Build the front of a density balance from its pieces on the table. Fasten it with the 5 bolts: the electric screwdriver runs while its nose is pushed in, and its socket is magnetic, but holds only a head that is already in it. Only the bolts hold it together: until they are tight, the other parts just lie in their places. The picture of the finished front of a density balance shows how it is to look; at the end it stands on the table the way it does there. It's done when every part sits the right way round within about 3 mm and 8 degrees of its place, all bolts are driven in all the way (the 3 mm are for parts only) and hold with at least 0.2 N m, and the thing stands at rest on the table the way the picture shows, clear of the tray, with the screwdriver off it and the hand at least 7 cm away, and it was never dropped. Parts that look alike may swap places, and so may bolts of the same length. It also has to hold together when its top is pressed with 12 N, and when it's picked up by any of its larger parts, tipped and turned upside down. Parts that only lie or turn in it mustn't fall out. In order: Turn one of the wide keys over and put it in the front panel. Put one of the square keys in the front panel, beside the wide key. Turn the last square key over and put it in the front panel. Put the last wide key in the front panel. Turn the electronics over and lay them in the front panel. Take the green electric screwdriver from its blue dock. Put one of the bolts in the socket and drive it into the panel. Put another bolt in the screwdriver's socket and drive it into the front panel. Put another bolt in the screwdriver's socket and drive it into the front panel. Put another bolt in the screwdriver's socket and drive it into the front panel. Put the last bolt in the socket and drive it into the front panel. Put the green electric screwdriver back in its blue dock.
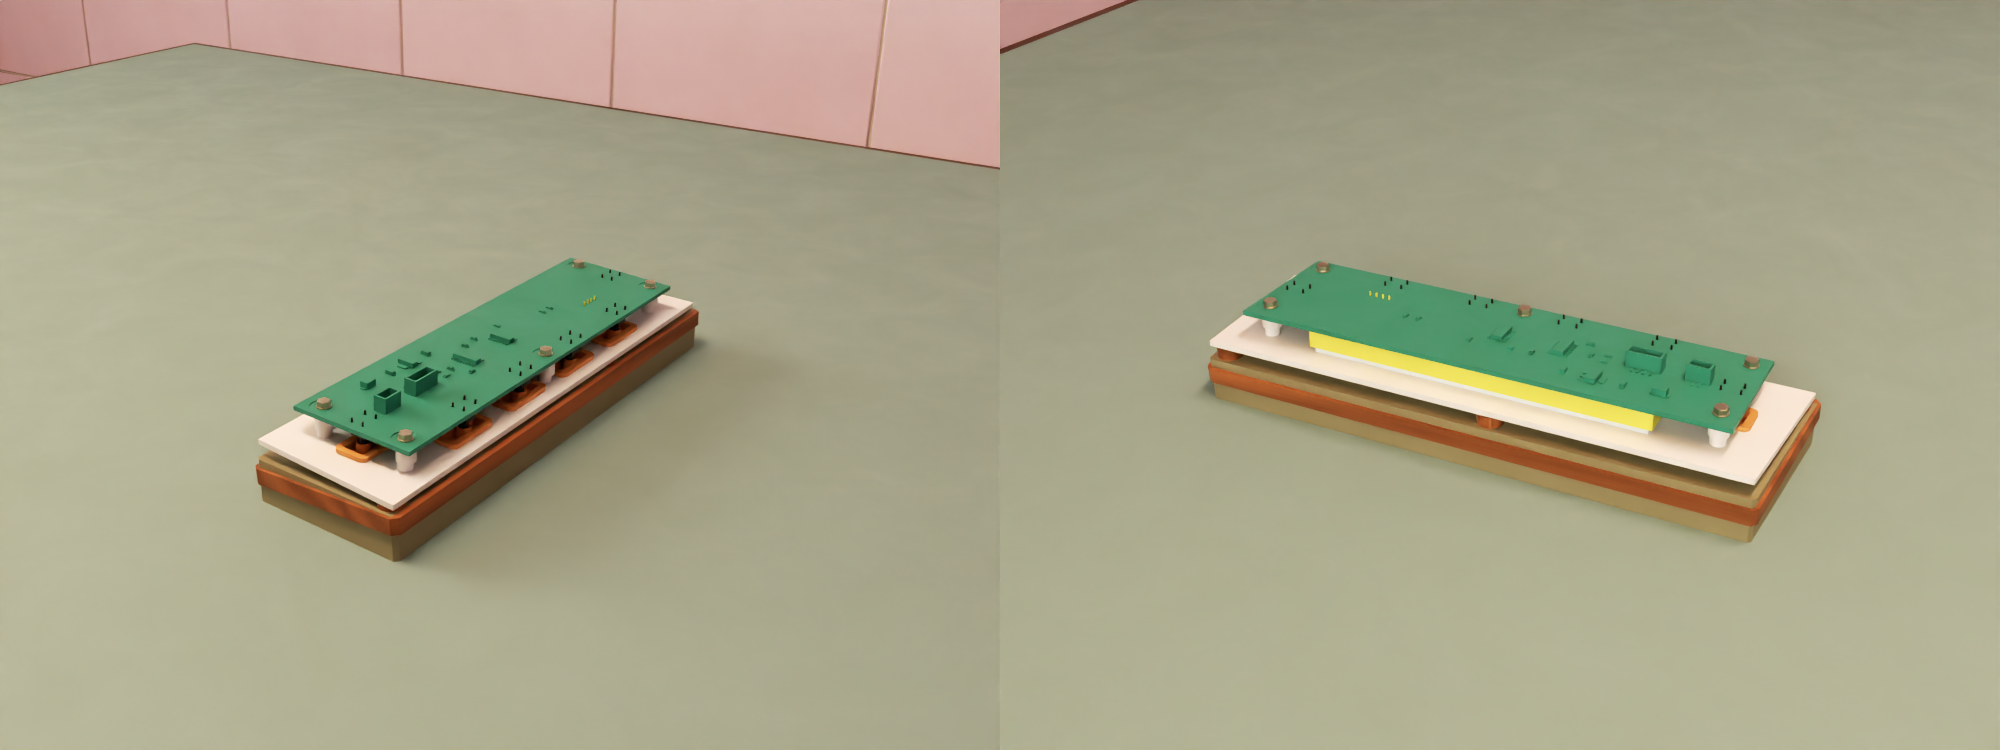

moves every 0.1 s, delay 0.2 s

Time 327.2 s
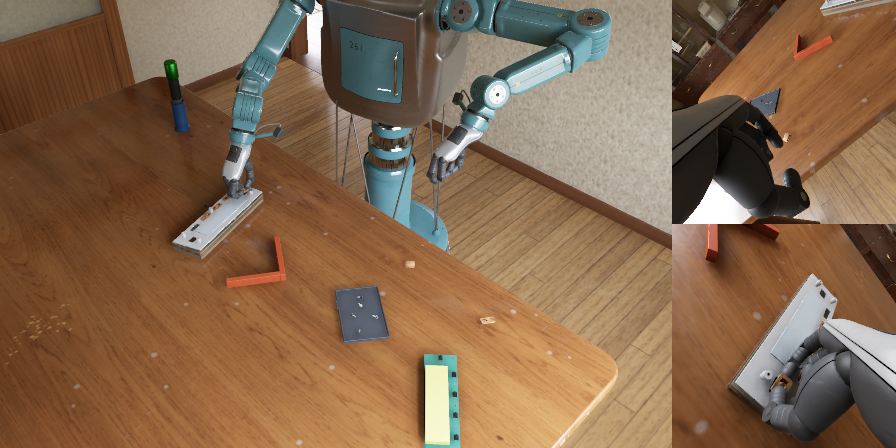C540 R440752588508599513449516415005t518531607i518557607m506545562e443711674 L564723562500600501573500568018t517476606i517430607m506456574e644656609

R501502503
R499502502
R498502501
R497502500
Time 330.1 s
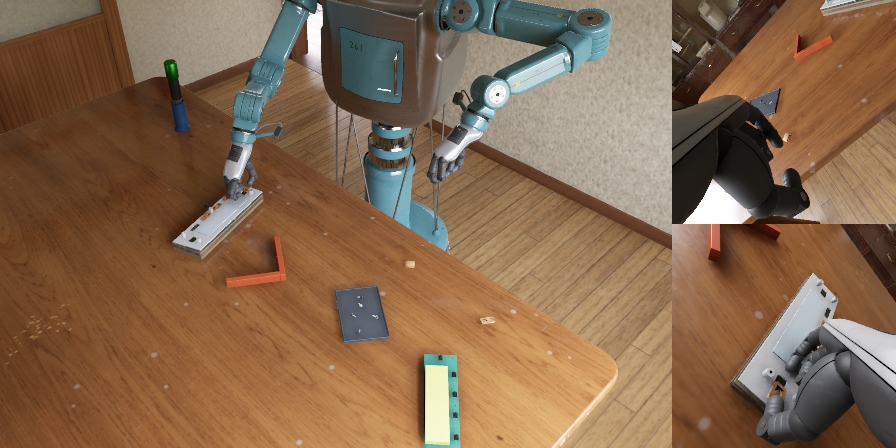C540 R440752589508599514449516415020t517521606i517569606m507543574e449715674 L564723562500600501573500568018t517476606i517430607m506456574e644656609

Rt500501500
Rt500501500
Ri498508503
Ri498508504
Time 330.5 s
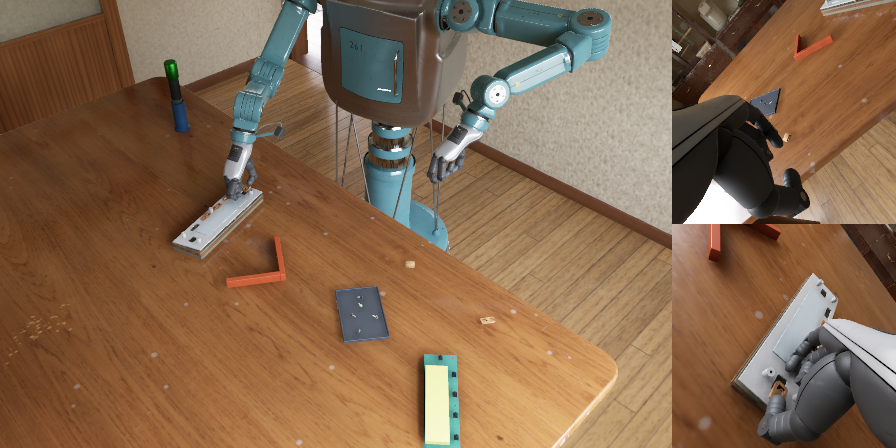C540 R440752589508599514450516415019t516522606i517570606m507543574e449715674 L564723562500600501573500568018t517476606i517430607m506456574e644656609

hold
Rt501501501
R498502499
R498500499e496496499
R498496499i498509503
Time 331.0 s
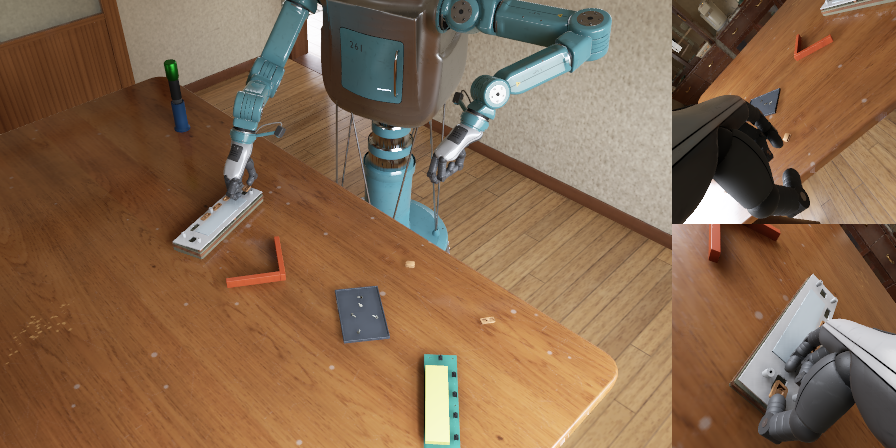C540 R441752589508599513450516415018t516523606i517570607m507543574e449715674 L564723562500600501573500568018t517476606i517430607m506456574e644656609

R497490498500500500500e491493498
R496483498498500501500e487492500
R496476501495500503500i500500499
R496474504493500505500i501494498e489499510 L500500500
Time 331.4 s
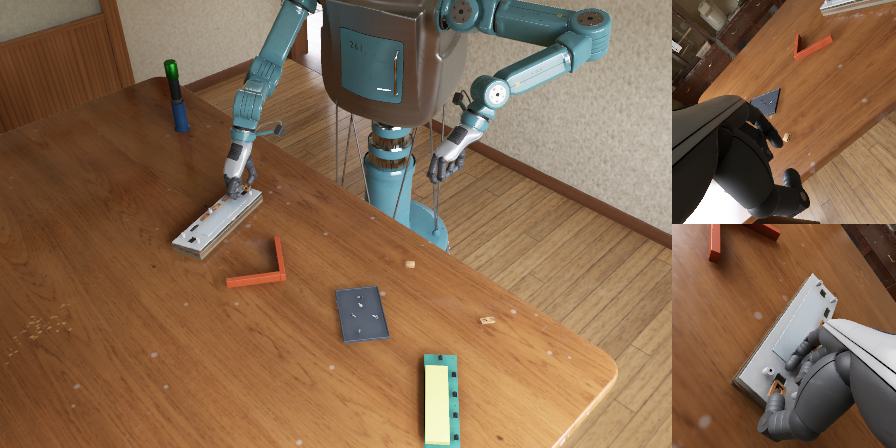C540 R440750589508599514450516415020t517524607i516575610m507543574e447714674 L564723562500600501573499568018t517476606i517430607m506456574e644656609

R496476506492500506500i501493498
R497482504493500505500
R498492502496500502500
Rt499500499i500499499
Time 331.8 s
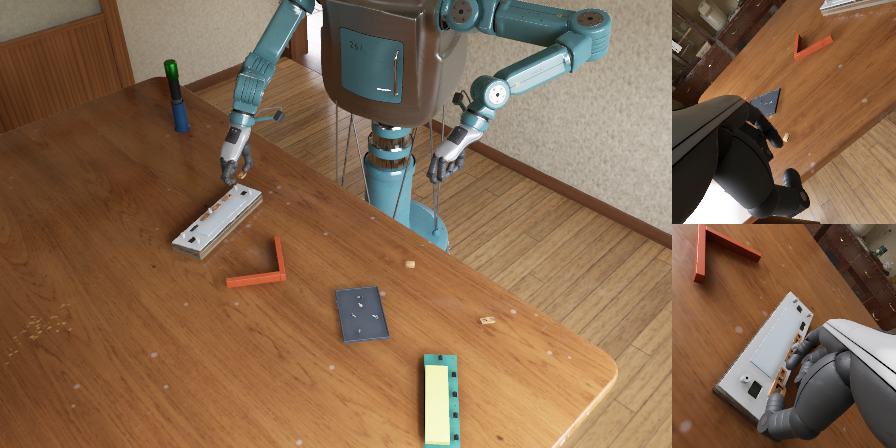C540 R438740590502600504449504414019t517524607i516573609m507543574e442713678 L564723562500600501573500568018t517476606i517430607m506456574e644656609

hold
R500500500
Rt500499500
hold
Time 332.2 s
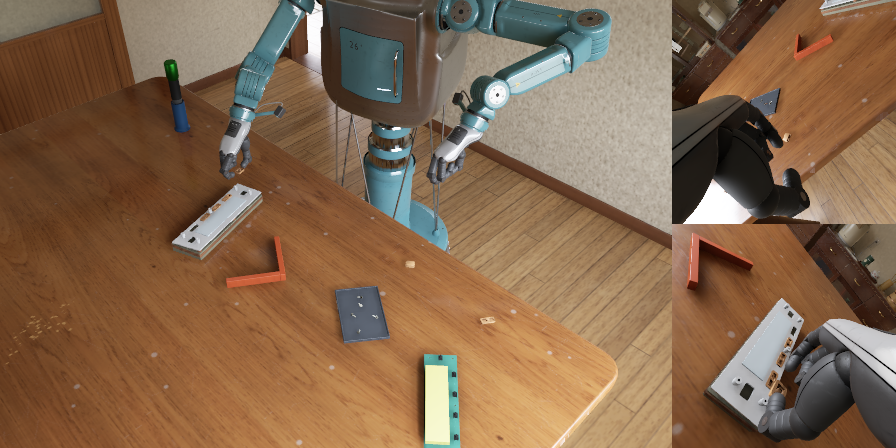C540 R438738590500600500449500414018t517524606i517571608m507543574e441713679 L564723562500600501573499568018t517476606i517430607m506456574e644656609

hold
hold
Rt501504500i501496500
Ri501495500
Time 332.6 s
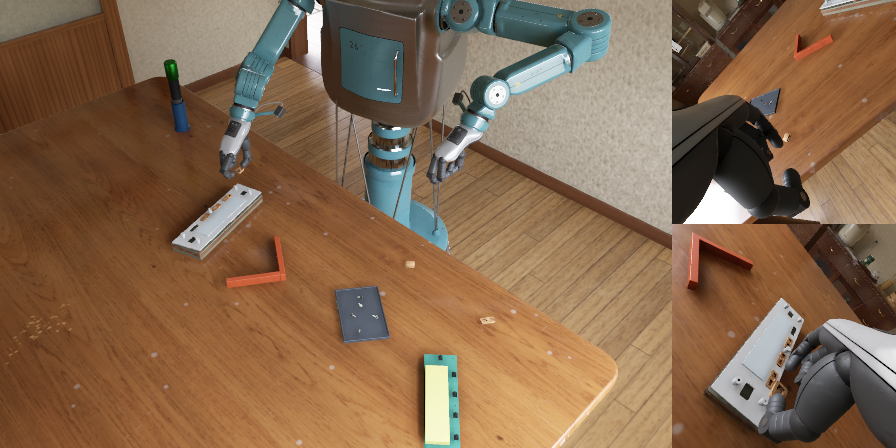C540 R438738590500600501449501414019t517523606i517571607m507543574e441713679 L564723562500600501573499568018t517476606i517430607m506456574e644656609

Rt501504500
Rt500503500i500495500
Ri500495500
Rt500502500i500495500
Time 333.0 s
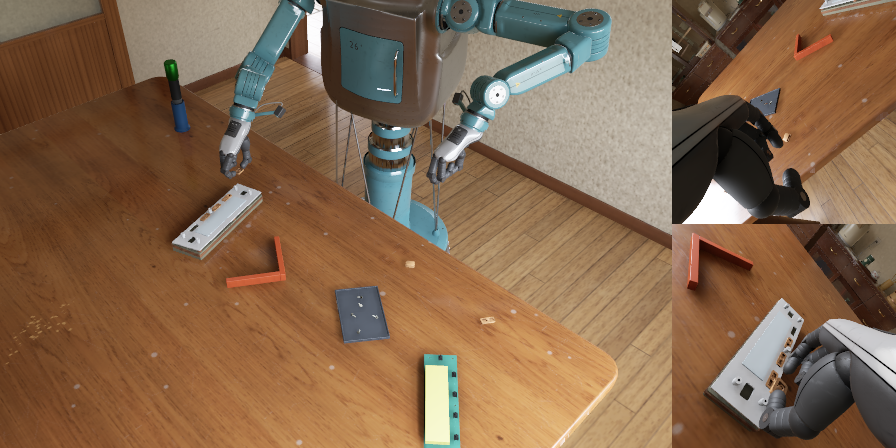C540 R438738590500600501449501414012t517527606i518566607m507543574e441713679 L564723562500600501573499568018t517476606i517430607m506456574e644656609

Rt500503500i500495500
Rt500503500i500495500
Rt500503500i500495500
Rt501504500i501495500
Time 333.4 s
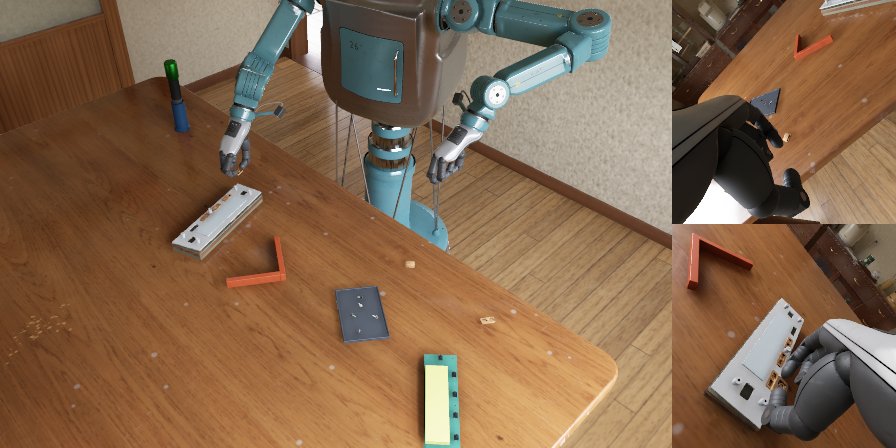C540 R438738590500600501449501414006t517530606i518560608m507543574e441713679 L564723562500600501573499568018t517476606i517430607m506456574e644656609

Ri501495500
Rt500504500i500498500
Rt500501499i500498499
Rt500502497i500497497m500500497
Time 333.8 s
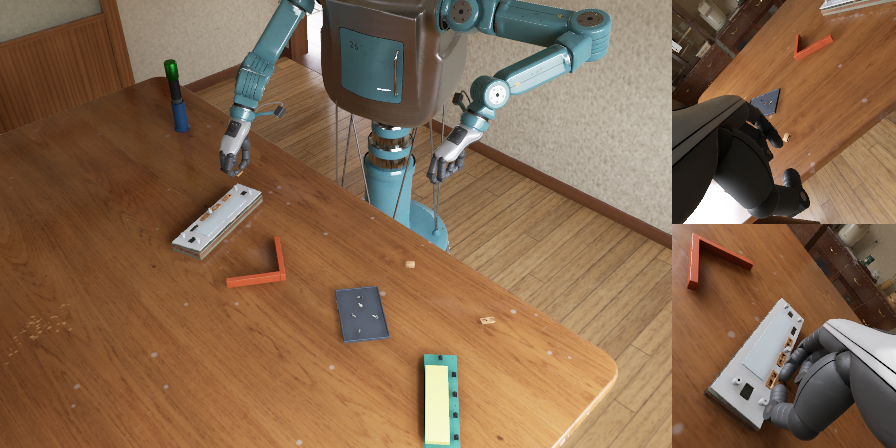C540 R438738590500600501449501414001t518533607i519556609m507543574e441713679 L564723562500600501573499568018t517476606i517430607m506456574e644656609

hold
Rt500504498i501495498m500500497
Rm500500497
Rm500500497
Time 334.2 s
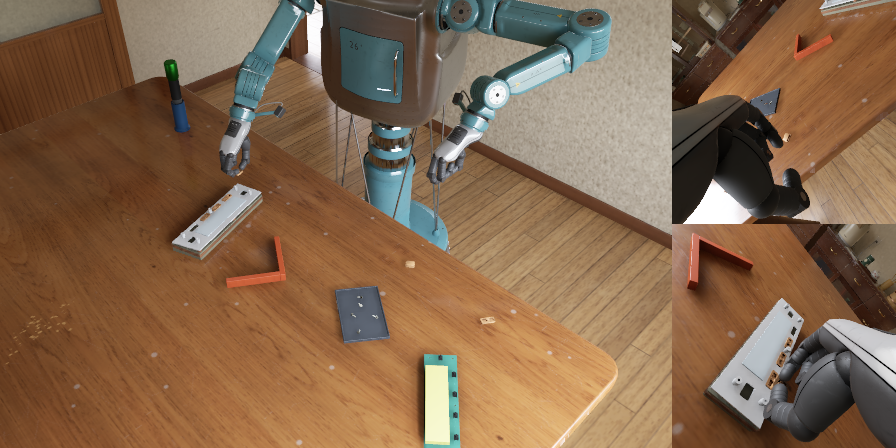C540 R438738590500600501449501414001t518533606i519555608m507543572e441713679 L564723562500600501573499568018t517476606i517430607m506456574e644656609

Rm500500497
Rm500500497
Rm500500497
hold
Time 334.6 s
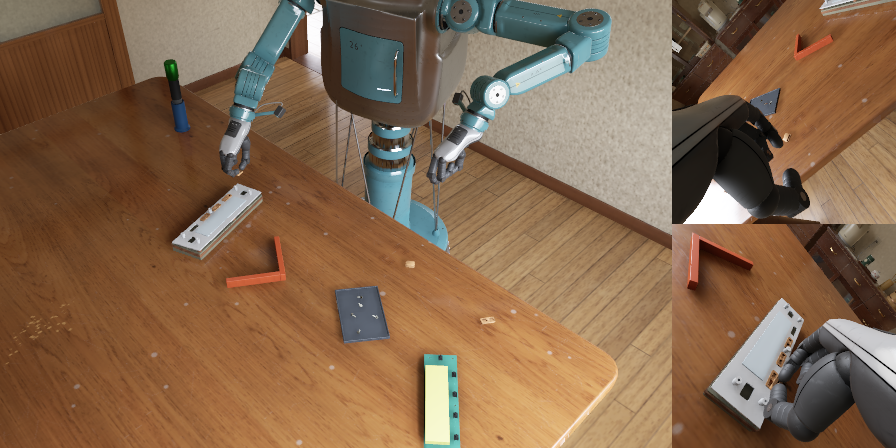C540 R438738590500600501449501414000t518534607i519555608m507543568e441713679 L564723562500600501573499568018t517476606i517430607m506456574e644656609

Rm500501498
hold
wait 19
R501505499502500500500
R502511498505499500500
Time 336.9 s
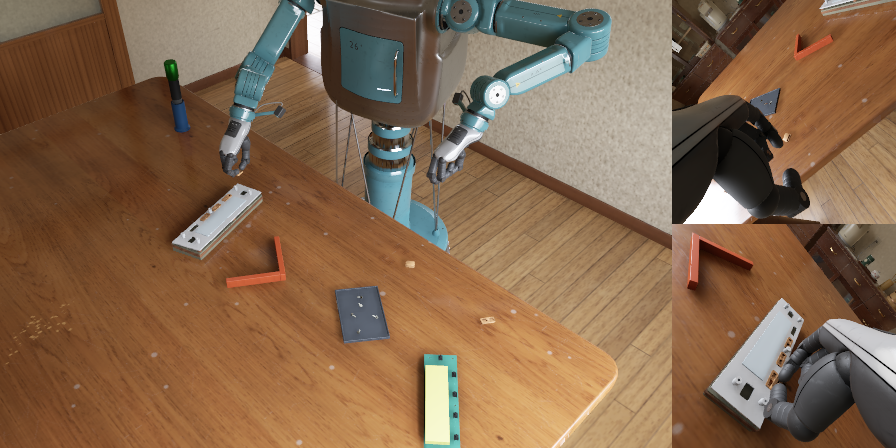C540 R438738590500600501449501414001t518534607i519555608m507544565e441713679 L564723562500600501573499568018t517476606i517430607m506456574e644656609

R502516497507498500500
R502519496508498500500
R503519496508498500500
R502517496507498500500
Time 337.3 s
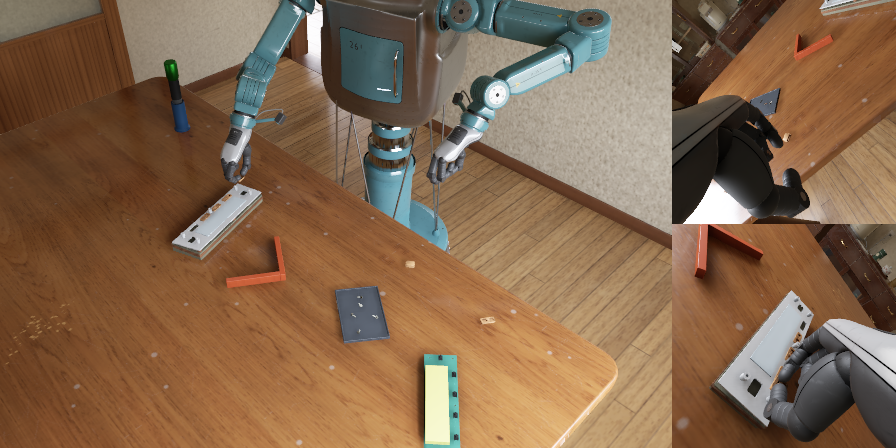C540 R438743590500600508450507413001t518534607i519555608m507544565e442713677 L564723562500600501573499568018t517476606i517430607m506456574e644656609

R502513497505498500500
R501510498
R501507499
R500505500500500500500
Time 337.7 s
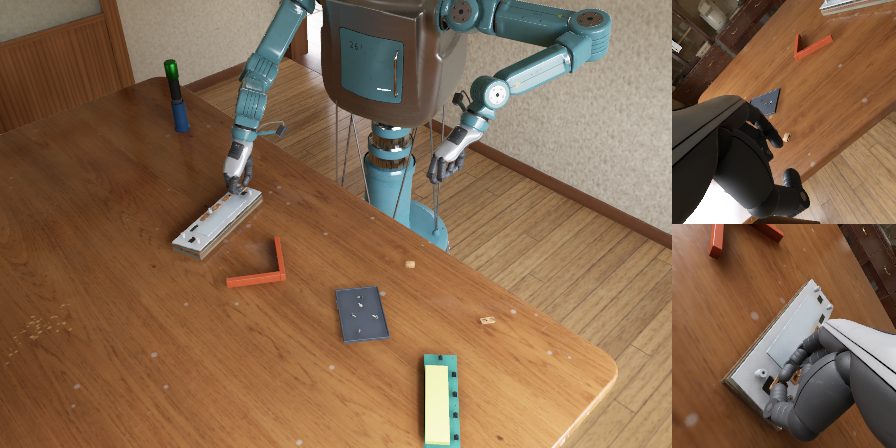C540 R439749588499598518453515413001t518534607i519555608m507544565e445711673 L564723562500600501573499568018t517476606i517430607m506456574e644656609

R500503500
hold
hold
hold
